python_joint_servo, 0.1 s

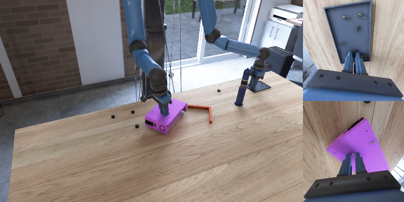R joints 4 15 81 12 -98 -103, 521 -200 845, -3 20 -98, -98 -19 -1, 16. L joints 42 12 74 2 -88 -147, 392 488 778, -1 -5 -100, 97 -25 0, 10. Torso joints 745. Base. Camera 1356 -606 1547, -77 31 -56, 37 93 0
right.servo_j([0.065, 0.260, 1.414, 0.203, -1.718, -1.803])
right.gripper.move(0.016)
left.servo_j([0.737, 0.207, 1.290, 0.039, -1.543, -2.566])
left.gripper.move(0.010)
torso.move(0.745)
base.move(0.000, 0.000, 0.000)

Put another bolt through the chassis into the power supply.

left.servo_j([0.737, 0.205, 1.286, 0.040, -1.534, -2.566])
